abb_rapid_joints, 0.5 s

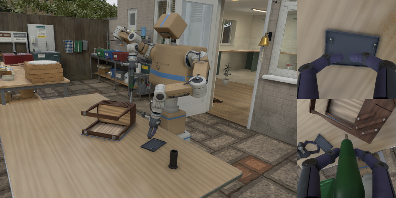R joints 122 13 -97 118 -66 13 -39, 333 -50 332, 16 22 -96, -49 -83 -27, 22, tips 0 -19 145, 0 20 146. L joints 61 43 -77 88 -72 -12 159, 380 267 59, 1 -21 -98, -86 -49 10, 10, tips 0 13 130, 0 -13 130. Torso joints 554. Base. Camera 1124 1257 654, -56 -78 -28, -82 57 4
T_ROB_R: MoveAbsJ [121.6,13.5,-96.8,118.4,-66.1,13.3,-39.3], vmax, fine, tool0;
T_ROB_R: g_MoveTo 22.5;
T_ROB_R: Set_thumb [0.0,-18.7,145.2];
T_ROB_R: Set_index [0.0,20.4,146.4];
T_ROB_L: MoveAbsJ [60.8,42.9,-77.4,88.3,-72.1,-12.1,159.0], vmax, fine, tool0;
T_ROB_L: g_MoveTo 9.9;
T_ROB_L: Set_thumb [0.0,13.5,130.4];
T_ROB_L: Set_index [0.0,-13.0,130.1];
Set_torso [553.7];
Set_base [0.0,0.0,0.0];

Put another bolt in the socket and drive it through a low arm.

T_ROB_R: MoveAbsJ [126.1,8.8,-108.3,99.5,-71.1,31.1,-46.0], vmax, fine, tool0;
T_ROB_R: g_MoveTo 7.4;
T_ROB_R: Set_thumb [0.0,8.6,131.5];
T_ROB_R: Set_index [0.0,-20.5,122.4];
T_ROB_L: MoveAbsJ [61.9,37.7,-79.8,80.9,-77.0,-20.2,173.0], vmax, fine, tool0;
T_ROB_L: g_MoveTo 9.8;
T_ROB_L: Set_thumb [0.0,13.4,130.4];
T_ROB_L: Set_index [0.0,-12.3,130.1];
Set_torso [552.6];
Set_base [0.0,-0.2,0.0];
